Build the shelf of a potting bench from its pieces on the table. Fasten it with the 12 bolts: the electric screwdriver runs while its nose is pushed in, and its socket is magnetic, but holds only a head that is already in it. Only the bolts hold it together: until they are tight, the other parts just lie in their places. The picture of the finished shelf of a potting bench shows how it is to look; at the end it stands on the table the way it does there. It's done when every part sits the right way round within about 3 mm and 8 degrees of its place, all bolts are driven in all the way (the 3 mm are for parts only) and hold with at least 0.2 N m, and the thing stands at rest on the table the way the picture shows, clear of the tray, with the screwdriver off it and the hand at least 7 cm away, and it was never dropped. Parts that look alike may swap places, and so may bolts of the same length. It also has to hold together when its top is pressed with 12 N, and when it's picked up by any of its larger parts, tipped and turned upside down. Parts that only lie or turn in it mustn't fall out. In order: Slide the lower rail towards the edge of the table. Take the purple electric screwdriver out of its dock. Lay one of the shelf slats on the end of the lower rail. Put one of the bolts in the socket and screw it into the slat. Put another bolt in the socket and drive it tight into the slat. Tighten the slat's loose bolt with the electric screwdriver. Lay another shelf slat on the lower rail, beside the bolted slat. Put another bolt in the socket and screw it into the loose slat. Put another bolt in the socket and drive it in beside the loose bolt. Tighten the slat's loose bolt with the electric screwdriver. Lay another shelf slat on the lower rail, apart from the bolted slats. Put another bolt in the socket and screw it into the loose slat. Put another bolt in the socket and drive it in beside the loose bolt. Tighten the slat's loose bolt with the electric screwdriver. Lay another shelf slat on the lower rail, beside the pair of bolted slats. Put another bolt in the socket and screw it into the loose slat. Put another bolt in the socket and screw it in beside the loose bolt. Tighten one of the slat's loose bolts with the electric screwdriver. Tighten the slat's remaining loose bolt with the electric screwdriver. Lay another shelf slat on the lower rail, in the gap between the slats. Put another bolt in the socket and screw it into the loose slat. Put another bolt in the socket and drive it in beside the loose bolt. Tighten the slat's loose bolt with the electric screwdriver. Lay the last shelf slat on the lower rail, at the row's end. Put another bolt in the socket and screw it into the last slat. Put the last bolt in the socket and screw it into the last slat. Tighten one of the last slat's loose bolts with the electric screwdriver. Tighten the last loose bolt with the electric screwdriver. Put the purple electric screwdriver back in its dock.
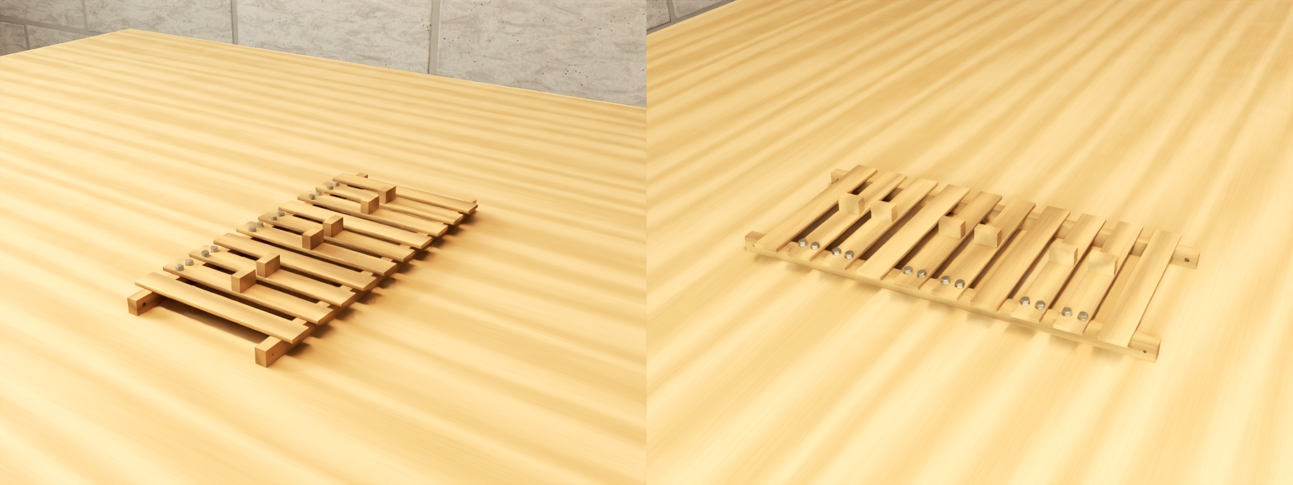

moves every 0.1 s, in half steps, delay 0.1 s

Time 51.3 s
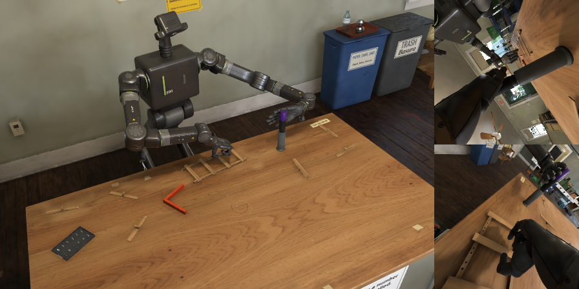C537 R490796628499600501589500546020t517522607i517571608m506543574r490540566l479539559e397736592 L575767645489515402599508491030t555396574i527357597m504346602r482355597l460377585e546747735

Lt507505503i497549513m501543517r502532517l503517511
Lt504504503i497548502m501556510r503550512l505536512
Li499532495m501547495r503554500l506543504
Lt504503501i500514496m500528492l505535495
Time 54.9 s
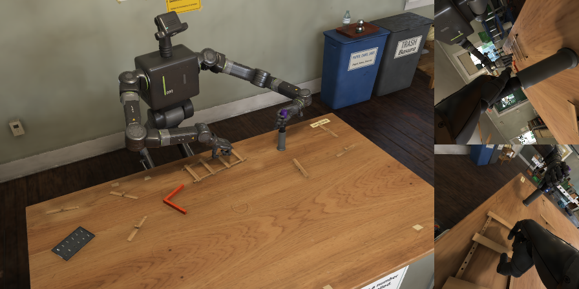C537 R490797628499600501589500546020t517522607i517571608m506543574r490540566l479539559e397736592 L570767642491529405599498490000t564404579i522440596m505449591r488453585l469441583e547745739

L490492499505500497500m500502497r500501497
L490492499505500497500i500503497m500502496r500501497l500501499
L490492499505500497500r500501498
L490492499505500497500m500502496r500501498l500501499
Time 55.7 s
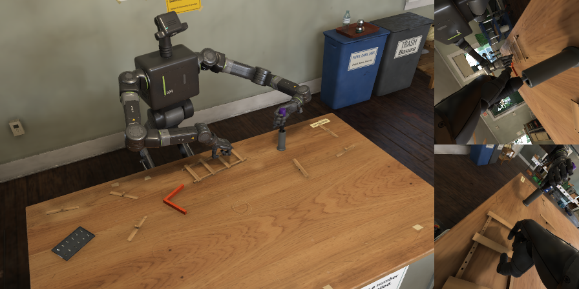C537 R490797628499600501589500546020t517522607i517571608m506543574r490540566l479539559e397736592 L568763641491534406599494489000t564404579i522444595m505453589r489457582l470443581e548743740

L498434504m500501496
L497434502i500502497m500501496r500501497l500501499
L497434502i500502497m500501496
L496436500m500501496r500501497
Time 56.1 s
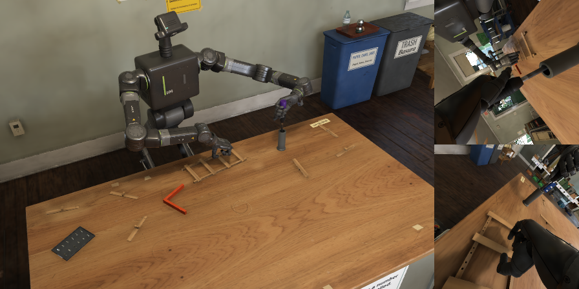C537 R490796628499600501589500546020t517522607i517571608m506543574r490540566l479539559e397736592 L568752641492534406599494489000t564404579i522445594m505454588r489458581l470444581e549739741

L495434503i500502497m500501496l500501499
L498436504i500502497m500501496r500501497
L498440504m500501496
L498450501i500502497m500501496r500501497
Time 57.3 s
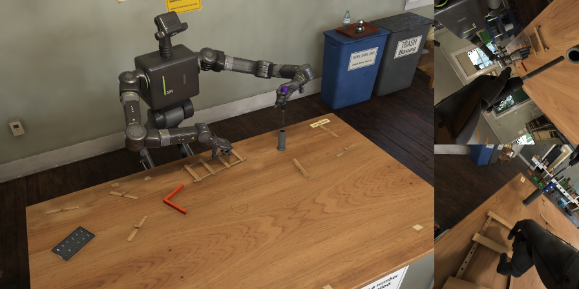C537 R490796628499600501589500546020t517522607i517571608m506543574r490540566l479539559e397736592 L568734641491534406599495489000t564403579i522449593m505458585r489462578l470446579e551732739

Ll500501499
Li500502497m500501496r500501497
hold
Li500502497m500501496l500501499
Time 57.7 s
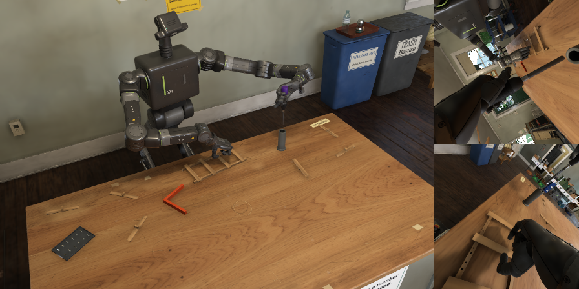C537 R490796628499600501589500546020t517522607i517571608m506543574r490540566l479539559e397736592 L568734641491534406599495489000t564403579i522450592m505459584r489463577l471447579e551732739

Li500502497m500501496r500500497
hold
Li500502497m500501495r500500497l500501499
hold
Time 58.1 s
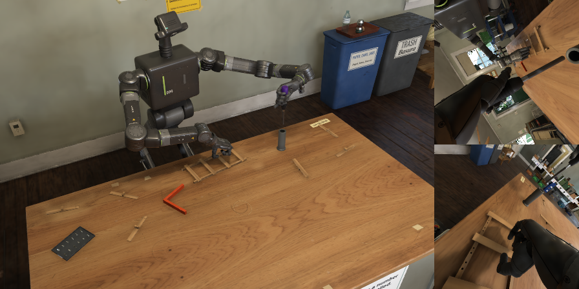C537 R490796628499600501589500546020t517522607i517571608m506543574r490540566l479539559e397736592 L568735641491534406599495489000t564403579i522451592m505460584r489464576l471448579e551732739

Li500502497r499500497
Ll500501499
Li500502497r500500497
hold
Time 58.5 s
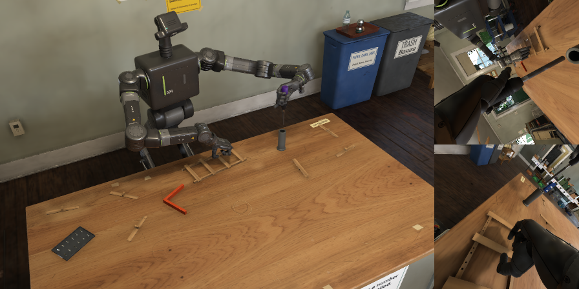C537 R490796628499600501589500546020t517522607i517571608m506543574r490540566l479539559e397736592 L568735641491534406599495489000t564403579i522452591m505461583r489465576l470449578e551732739

Lr500500497
Li500502496m500500495r500500497
Ll500501499
Lr500500497
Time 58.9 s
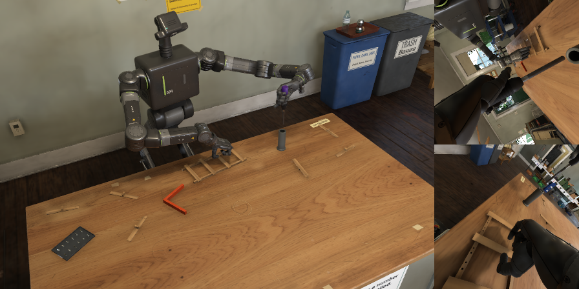C537 R490796628499600501589500546020t517522607i517571608m506543574r490540566l479539559e397736592 L568735641491534406599495489000t564403579i521453591m505461582r489465575l470449578e551732739

Lm500500495
Lr499500496
Li500502496m500500495
hold
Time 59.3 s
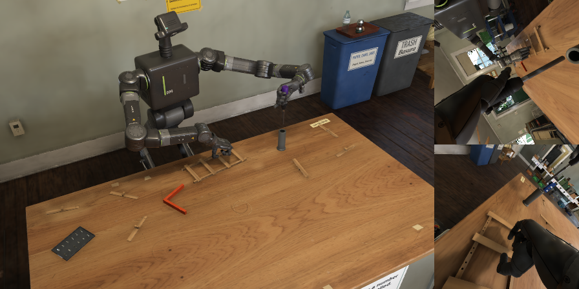C537 R490796628499600501589500546020t517522607i517571608m506543574r490540566l479539559e397736592 L568735641491534406599495489000t563403579i521454590m505462582r489466574l470450578e551732739

Lm500500495
Lr500500497
Li500502496m500500495
hold
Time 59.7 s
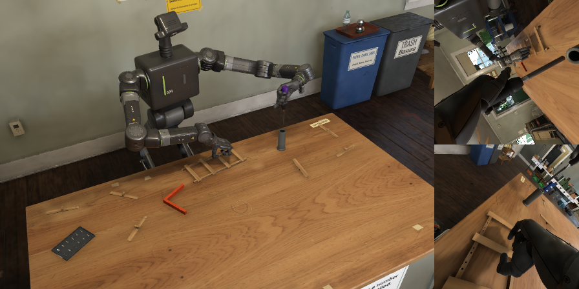C537 R490796628499600501589500546020t517522607i517571608m506543574r490540566l479539559e397736592 L568735641491534406599495489000t563403578i521454590m505463581r489466574l470450578e551732739

Lm500500495r500500496
hold
Li500502496m500500495
hold
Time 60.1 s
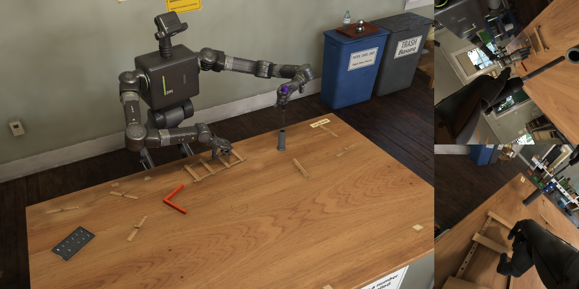C537 R490796628499600501589500546020t517522607i517571608m506543574r490540566l479539559e397736592 L568735641491534406599495489000t563403578i521455590m505463581r489467573l470450578e551732739

Lr500500496
Lm500500495
Rt500501499
R489492497502504499500 Li500502496
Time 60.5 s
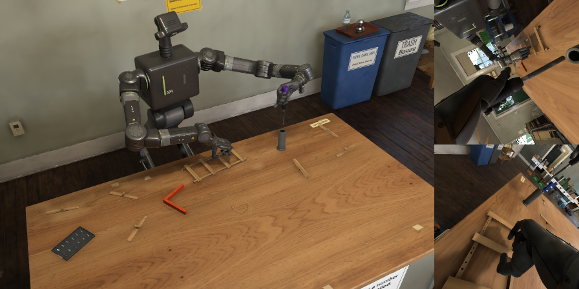C537 R490796628499600501589500546020t517522607i517571608m506543574r490540566l479539559e397736592 L568735641491534406599495489000t563403578i521456589m506464580r489468572l470450578e551732739

R479486491504510500500i500499500
R460476484510518501500t500502500 L496496500502500499500
R444466479515526505500t500504499i501496499m500500498r500500498l500500498 Lm500500495r499500496
R429460474517532506500t500504499i501496499m500500497r500500497e421476488
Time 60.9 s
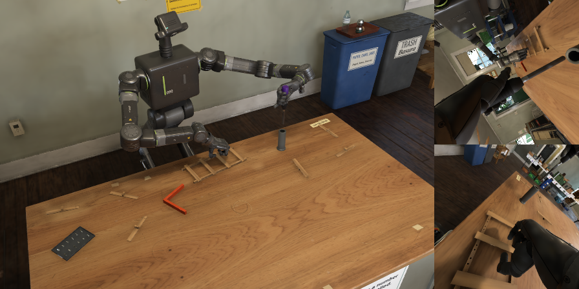C537 R485794626499600505592499538018t517524606i517570607m506543574r490540566l479539559e392736591 L568735641491534406599495489000t563403578i521457589m506464580r490468572l470450578e551732739

R423458471519536505500t500503499m500500497l500500497 Ll501501499
R423458466519536505500t500503500i500497500m500500497r500500497 Li500502496m499500495
R424458465520536507500i500498500m500500497r500500497l501500498 Lr500500496
R426458464518536508500t500502500i500498500m500500497l501501498 Ll500501499
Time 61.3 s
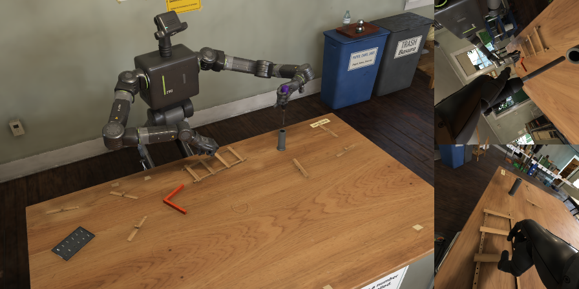C537 R471786620498598518599499515012t517528605i518566607m506544570r490540562l479539556e375731589 L568735641492534406599494489000t563403578i521458588m505465579r489469571l471451577e551732739

R426460469518536508500t500502500i500498500m500500497r500500497l500501498 Li500501496m500500495
R426464471517534509500t500503500i500497500m500500497l500500498 Lr500499496
R426466476517536509500t500503499i500497499m500500497r500501497l500500498 Li500501495m500500495
R426468476517536509500t500499501i500501501m500500506r500500503l500499502 Lm500499494l500501499
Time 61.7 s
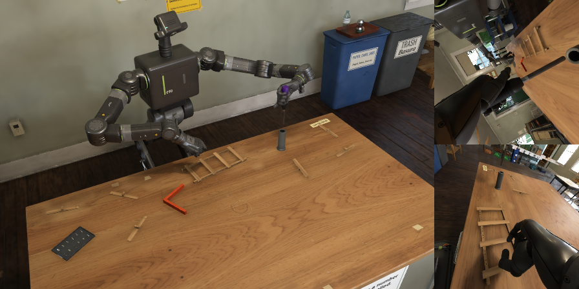C537 R457778615499595530599504491007t517531605i518563607m506544566r491540559l479540554e358727591 L568735641491534406599495489000t563403579i521458588m505466578r490469570l471451577e551732739

R425470474518536511500m500499508e423466526 Li500501496r499499496
R423472471516536512500 Lm500499494
R423476471515536510500m500501503r499500502l500500502 Li500501496
R425478470515536510500t500499500r499500502 Lr500499496l500501499
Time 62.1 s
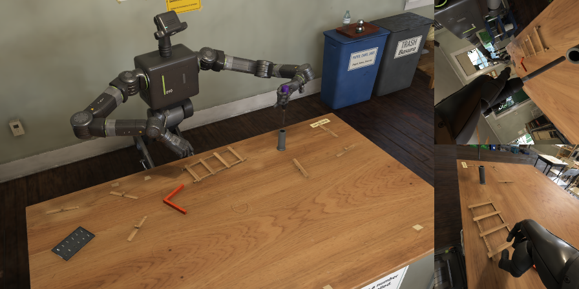C537 R442772610502591541593513467009t517530606i518565608m507543573r491540562l479539556e342720596 L568734641492534406599494489000t563403579i521459587m506467578r489470570l471452577e551732739

R428480472513536511500r500500502l500500502 Li500501496
R430480471513536511500r500500502 Lm499499495
R430484476511536512500r500500502l500500502 Li500501496
R430486476512536514500r500500502 Lr499499496
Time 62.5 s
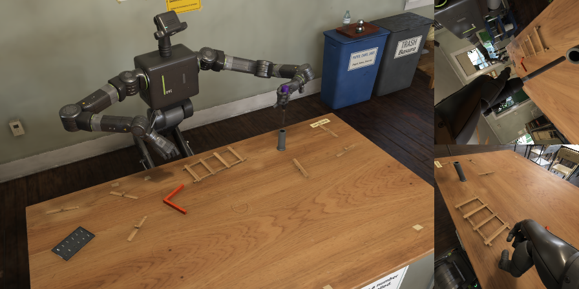C537 R428768604507587548581523446010t517529606i518565608m507544574r490540564l478539558e329716605 L568735641491534406599494489000t563403579i521459587m505467577r490470569l471453576e551732739

R430488476512538514500
R429488474511538512500 Li500501496m500499495
R428490475510536513500
R425490474511536515500
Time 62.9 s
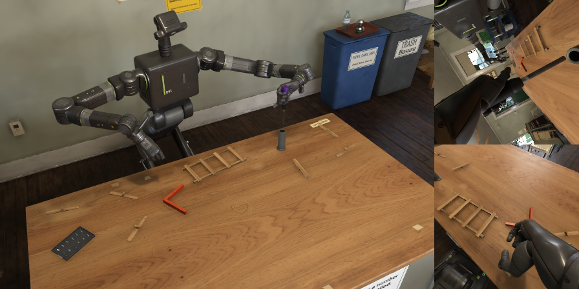C537 R415766600513584552563534430010t517529606i518565608m507544574r490540566l478539559e320711613 L568734641491534406599494489000t563403579i521460587m505467577r489470569l471453576e551732739

R426494471509536516500 Lr500499496
R426496471508538514500 Lm500499495l500501499
R427500473506538515500
R429502474506538515500 Li500501496
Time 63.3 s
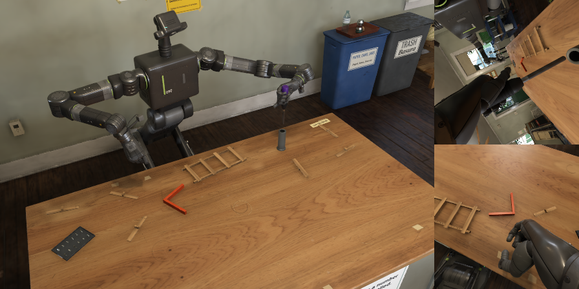C537 R401765594518583553539544419010t517529606i518565608m507544574r490540566l478539559e313708622 L568734641492534406599494489000t563403579i521460587m506467577r490470569l471453576e551732739

R428502472506536515500e480496533 Lm500499495
R427504470506536515500
R426504471505538516500
R426506476503538517500
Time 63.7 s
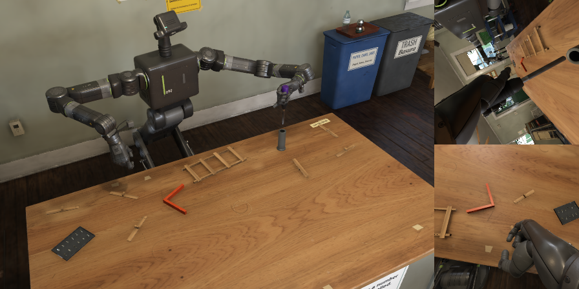C537 R387766589524582552513550414010t517529606i518565608m507544574r490540566l478539559e308706629 L568734641492534406599494489000t563403579i521460587m506467576r490470569l471453576e551732739

R430504476503536517500 Lm499499495
R428506475501536518500
R425510474501536518500
R423514475499538519500
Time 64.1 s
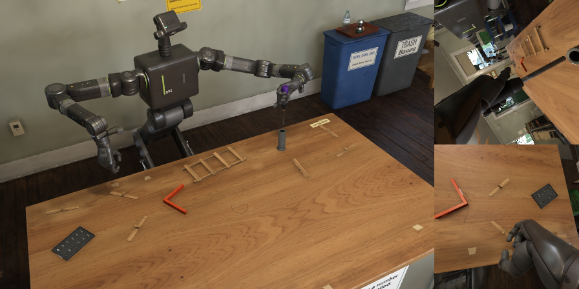C537 R373767584527585546486551415010t517529606i518565608m507544574r490540566l478539559e306704634 L568734641492534406599494489000t563403579i521460587m505467576r490470569l471453576e551732739

R428518472498536517500
R428518472498536517500
R428520475497536518500
R430522476495536519500
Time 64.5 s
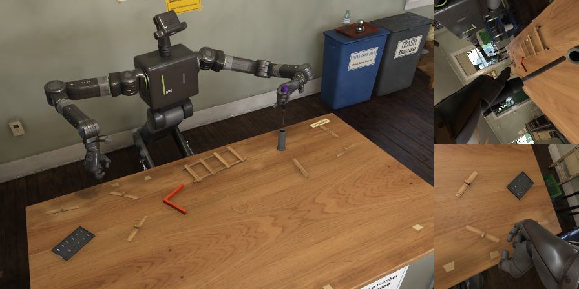C537 R359771578527588539459548422010t517529606i518565608m507544574r490540566l478539559e305702637 L568734641492534406599494489000t563403579i521460587m505468576r490470569l471453576e551732739

R429526474495536519500e500502500
R428528472495536519500
R425530474492536518500
R427530478490536519500
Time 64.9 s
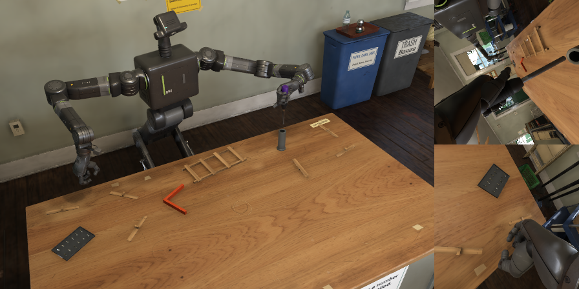C537 R344776573525592530436538434010t517529606i518565608m507544574r490540566l478539559e305702638 L568734641492534407599494489000t563403579i521460587m505468576r490470569l471453576e551732739

R427530478490534519500
R429534477489534520500
R428538475489534520500
R428544475486534520500
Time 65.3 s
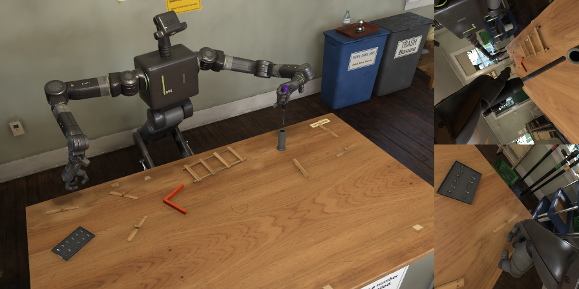C537 R330783567518597518417525449010t517529606i518565608m507544574r490540566l478539559e305702636 L568734641492534406599494489000t563403579i521460587m505468576r490470569l471453576e551732739

R429546477486532520500
R429542477484530521500
R428536475484530521500
R436530477487526517500 L501498502
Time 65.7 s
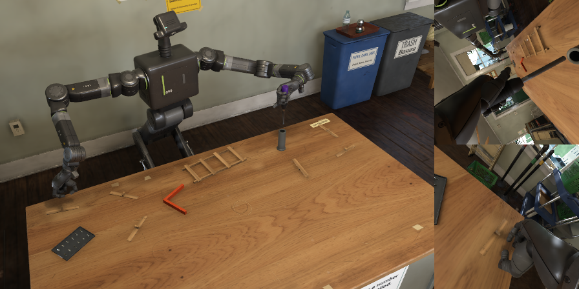C537 R315792562507600506406509467010t517529606i518565608m507544574r490540566l478539559e307703631 L567734641492534407599494489000t563403579i521460587m505468576r490470569l471453576e551732739

R453524483491520512500
R474514492495512507500
R491506496
hold
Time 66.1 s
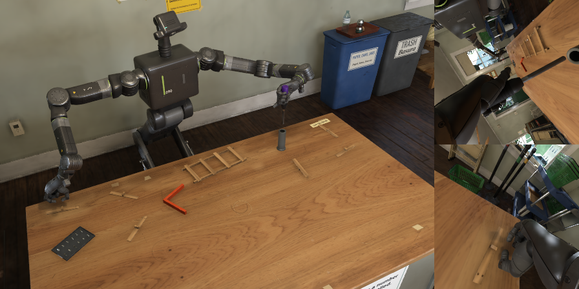C537 R306797559501600500402500479010t517529606i518565608m507544574r490540566l478539559e310706627 L568734641492534407599494489000t563403579i521460587m505468576r490470569l471453576e551732739

hold
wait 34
R501506495500498500500
R505514488
R510524485500496500500
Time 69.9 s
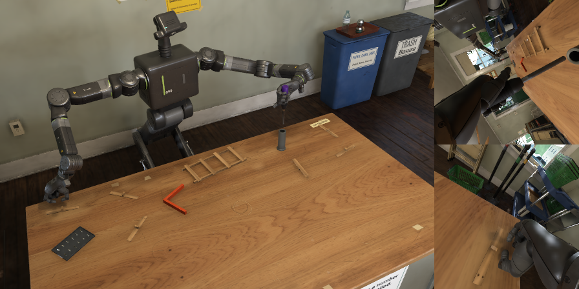C537 R306797558500600500402500479010t517529606i518565608m507544574r490540566l478539559e310706626 L568734641492534406599494489000t563403579i521460587m505468576r490470569l471453576e551732739

R512528484500496500500
R507526489500496500500
R503522494
R501518497
